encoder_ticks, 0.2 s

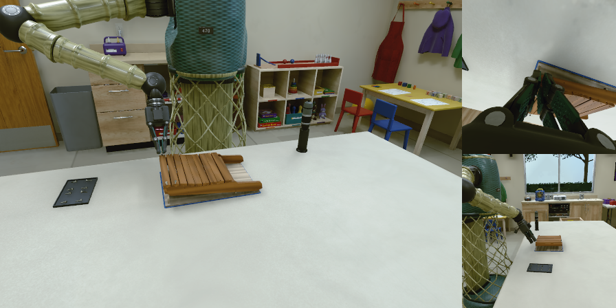R joints 76 55 64 133 24 65 85, 552 -166 87, 49 10 -87, -24 97 -2, 6. Torso joints 783. Base. Camera 1463 4 517, -89 8 -45, 8 100 2
2910,2676,2772,3562,2323,2783,3015,6,783,0,0,2048

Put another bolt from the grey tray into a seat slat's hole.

2908,2675,2771,3560,2321,2781,3015,0,783,0,0,2048
